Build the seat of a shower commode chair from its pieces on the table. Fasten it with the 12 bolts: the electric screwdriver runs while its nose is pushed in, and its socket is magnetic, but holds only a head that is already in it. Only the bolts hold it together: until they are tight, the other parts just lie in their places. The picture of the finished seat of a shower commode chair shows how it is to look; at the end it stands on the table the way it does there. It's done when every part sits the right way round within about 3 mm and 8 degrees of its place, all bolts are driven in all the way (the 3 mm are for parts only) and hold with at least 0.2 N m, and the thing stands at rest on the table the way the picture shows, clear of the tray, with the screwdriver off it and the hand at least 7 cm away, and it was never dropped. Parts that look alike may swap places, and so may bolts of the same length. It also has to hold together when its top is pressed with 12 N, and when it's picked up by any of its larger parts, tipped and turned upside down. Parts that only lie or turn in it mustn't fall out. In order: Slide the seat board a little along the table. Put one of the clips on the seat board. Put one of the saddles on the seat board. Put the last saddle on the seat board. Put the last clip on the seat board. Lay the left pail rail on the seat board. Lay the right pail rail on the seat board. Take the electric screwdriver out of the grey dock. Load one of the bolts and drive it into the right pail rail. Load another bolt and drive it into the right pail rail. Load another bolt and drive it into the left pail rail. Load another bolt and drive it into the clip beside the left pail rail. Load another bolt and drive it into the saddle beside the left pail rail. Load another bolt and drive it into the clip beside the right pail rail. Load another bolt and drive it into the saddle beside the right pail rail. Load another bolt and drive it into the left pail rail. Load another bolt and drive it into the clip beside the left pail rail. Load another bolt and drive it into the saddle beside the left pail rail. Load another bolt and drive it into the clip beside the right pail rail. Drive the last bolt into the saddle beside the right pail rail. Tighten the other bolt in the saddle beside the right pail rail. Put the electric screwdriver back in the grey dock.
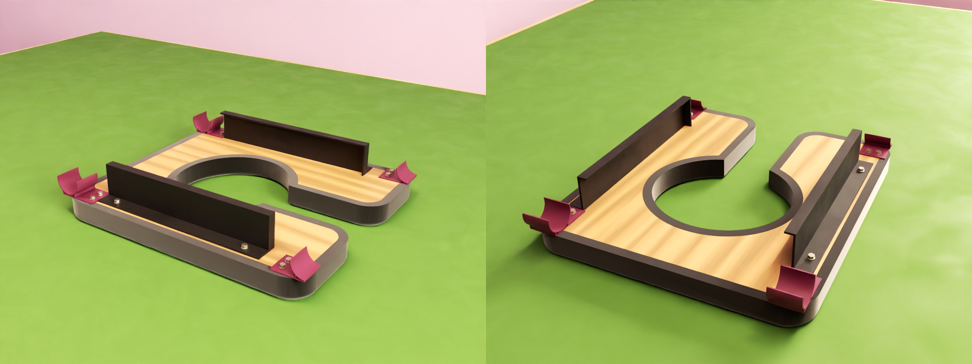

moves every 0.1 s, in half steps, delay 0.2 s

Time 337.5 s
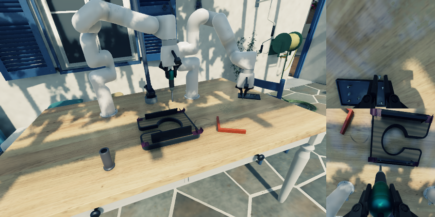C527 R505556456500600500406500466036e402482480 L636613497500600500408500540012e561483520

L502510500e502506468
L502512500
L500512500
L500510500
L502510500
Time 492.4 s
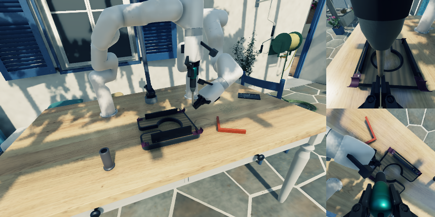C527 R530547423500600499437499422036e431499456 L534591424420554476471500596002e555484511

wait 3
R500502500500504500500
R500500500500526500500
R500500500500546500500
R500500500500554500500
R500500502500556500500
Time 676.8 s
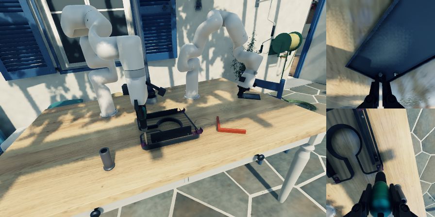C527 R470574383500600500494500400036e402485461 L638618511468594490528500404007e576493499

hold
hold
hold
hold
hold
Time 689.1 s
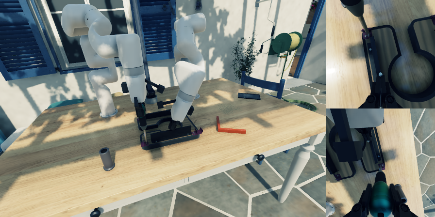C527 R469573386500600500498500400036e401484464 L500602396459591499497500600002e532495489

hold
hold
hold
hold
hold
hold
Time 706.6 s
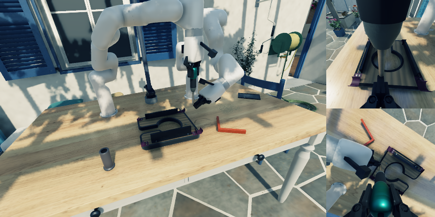C527 R531547423500600500422500437036e431498457 L535590424418552475471500596000e553484508

hold
R500496500500496500500 L500500500
hold
hold
hold
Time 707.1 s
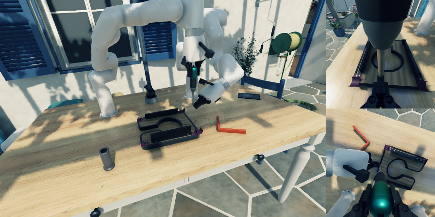C527 R531547423500600499415500447036e431498457 L535590424418552476471500596000e553484508

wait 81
R498498500 L500500500500500500509
R488498497 L504498500500500498500
R477498491500496500500 L506494501500500496500
R457498485500494500500 L504492500502500486500
R437498483502490500500 L498496500505502474500
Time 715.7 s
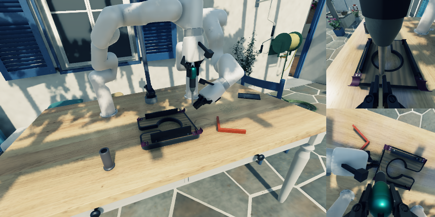C527 R527547422500600499416500445036e429497458 L536590424420554476471501596008e553484509

R418498477500486498500 L486498496508504461500
R406500474500486500500 L480502496511504451500
R400502473500486500500 L471500493513504441500
R400500473502484500500 L469502491513504437500
R403496471502484502500 L465502486513506437500
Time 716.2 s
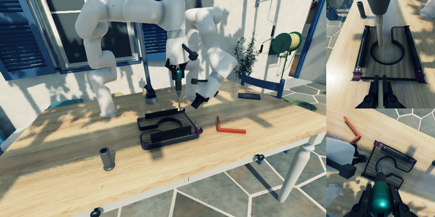C527 R506548416501600499423500436036e411486465 L532590423444581484475502597008e551482520

R400498473500484502500 L465502486515506435500
R403498471500484500500 L467504488515506437500
R401500471500484500500 L471510489514506443500
R403500471500486502500 L479524494511506453500
R402498473500486502500 L489536495510504465500
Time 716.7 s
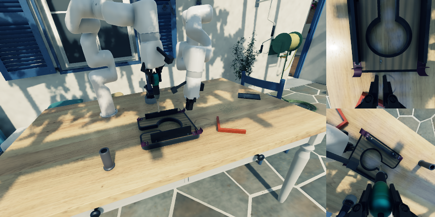C527 R477548408501600500435500424036e398482477 L523592420499600498482501598008e545483514

R404498473502484500500 L498552498506502479500
R401500471502484500500 L506562501503500490500
R399498471500484500500 L506562505
R403496471500484502500 L508548503500500498500
R403498471500484502500 L506534501
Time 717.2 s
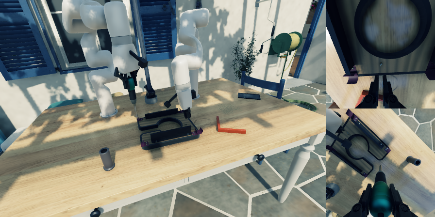C527 R451548400501600500447500415036e390482487 L523605419513599503483500599008e541486503

R403500471500484500500 L504522500
R412500476500486500500 L502510500
R426498480500490500500
R445500486500492502500
R463496488500494502500
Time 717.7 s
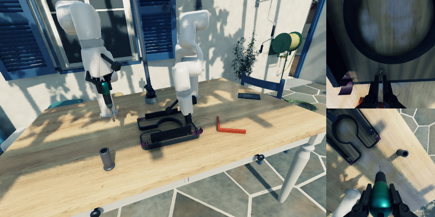C527 R429548394500600500457501410036e386482492 L524610420514599503483500599008e540488500

R482498496
R494498497500500500500
R500498500
hold
hold
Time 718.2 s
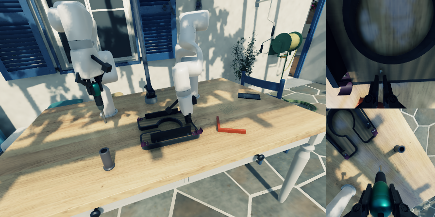C527 R424548393500600500459500409036e385482492 L524610420514599503483500599008e540488500

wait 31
L498500500500504500500
L498502498500518500500
L496504498500528500500
L498506498500518500500
L500506500
L504506500
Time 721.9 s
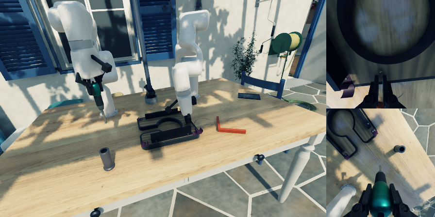C527 R424548393500600500459500409036e385482492 L523610419514599501496500600008e540488500

L502508500
L500508500
L500506500
hold
L500502500
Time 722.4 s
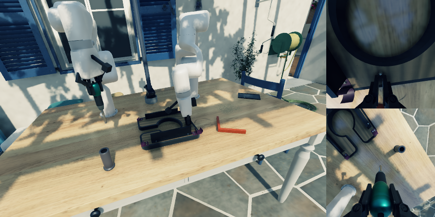C527 R424548393500600500459500409036e385482492 L523612419514599501497500600008e540488499

L500502500
hold
L500502500
hold
hold
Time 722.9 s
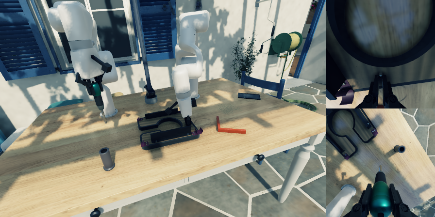C527 R424548393500600500459500409036e385482492 L524613419514599501497500600008e540488499

hold
hold
hold
hold
L500502500500500500492
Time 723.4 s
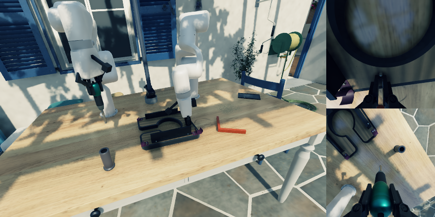C527 R424548393500600500459500409036e385482492 L524613419514599501497500600008e540488499

hold
hold
hold
hold
L500500502
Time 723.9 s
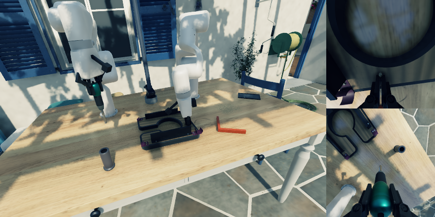C527 R424548393500600500459500409036e385482492 L523613419514599501497500600002e540488498

hold
hold
hold
hold
hold
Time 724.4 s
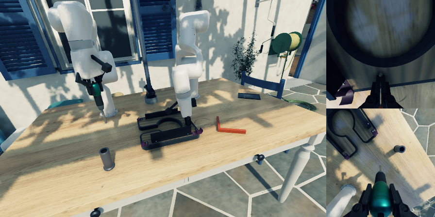C527 R424548393500600500459500409036e385482492 L524613419514599501497500600002e540488499

hold
hold
hold
hold
hold
hold
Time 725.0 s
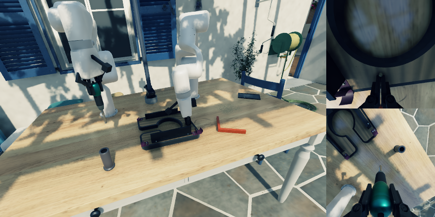C527 R424548393500600500459500409036e385482492 L523613419514599501497500600002e540488499

R504498500
R514498504 L500492500
R527498507 L502484500500500504500
R547496513 L502472498497500510500
R566496519 L506466503496496518500
R582494523 L506458503491494529500
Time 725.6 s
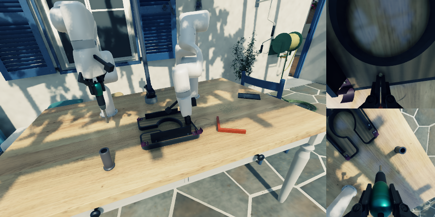C527 R430548394500600500459500409036e386482491 L524610419511599500497500600002e541487501

R592494524 L513458506489492541500
R596494527 L515464506488492551500
R599494529 L517472508488490555500
R599494529 L517482510490488557500
R597494529 L515488508489490559500
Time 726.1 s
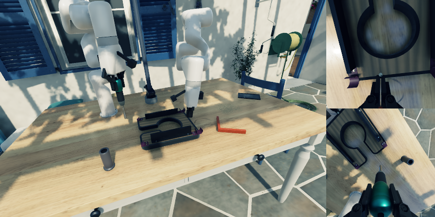C527 R451547400500600500459500409036e390482486 L526600421478597491490507599002e547483514

R595494529 L515494508491492559500
R597494529 L515494506491492559500
R596496527 L515494506491492559500
R600496527 L517494506493492560500
R598496525 L515494506494494554500
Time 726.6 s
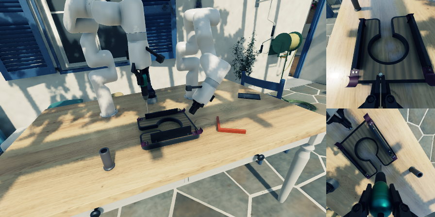C527 R481546409500600500459500409036e398482476 L531597423430568478476506597002e551484510

R598494525 L514496504495496546500
R596494527 L510498503498500534500
R600494527 L508498503500500522500
R591498528 L504498502499500510500
R586498526498500498500 L502500502500500504500
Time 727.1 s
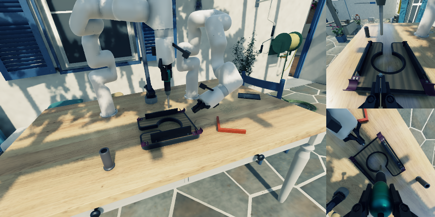C527 R504545415500600500459500409036e412487464 L534596424412540474472501596002e558488499

R576500523
R566504519 L500502500
R555508514
R543506513
R528504505
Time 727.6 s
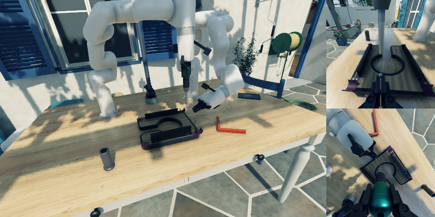C527 R525546421500600500459500409036e427496458 L534596424411537473471500596002e558489498

R516502504
R508500501
R504498502
hold
hold
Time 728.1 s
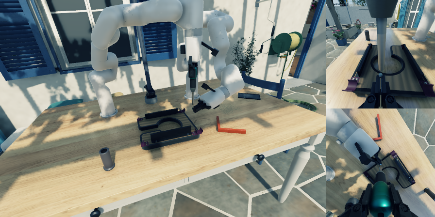C527 R531547423500600500460500409036e431498457 L534596424411537473471500596002e558489498

hold
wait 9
L500496502
L500490502
L502484502
L502484500
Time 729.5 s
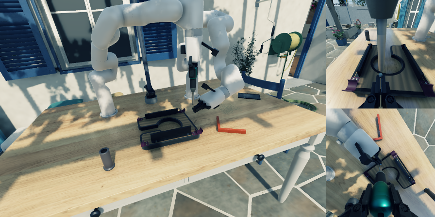C527 R531547423500600500459500409036e431498457 L534595424411537473471500596002e558488499

L500486500
L500490500
L500492500
L500494500
L500494500
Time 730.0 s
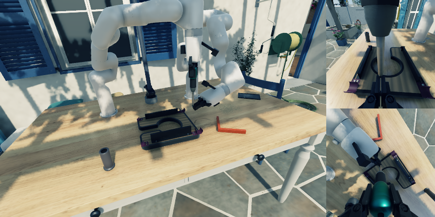C527 R531547423500600500459500409036e431498457 L534592424411537473471500596002e558487501

hold
hold
L500498500
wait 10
R500502500500502502500
R500500500500520500500
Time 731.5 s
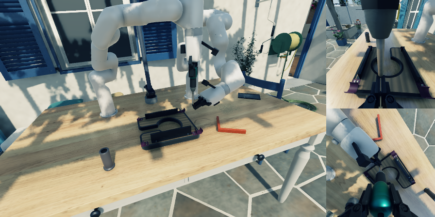C527 R531547423500600500459500409036e431498457 L534591424411537473471500596002e557487502

R500500500500544500500
R500500500500554500500
R500500502500556500500 L500498500500500502500
R500500502500556500500 L500498500
R500498500500554500500
